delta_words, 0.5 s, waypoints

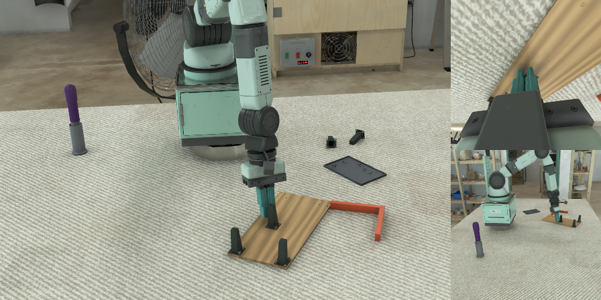R 65 807 1374, 6 98 -19, 95 0 31, 6. Camera 840, -2 42 91, 100 4 0

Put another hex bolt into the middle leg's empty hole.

R right 4 down 7 near 1 close 1
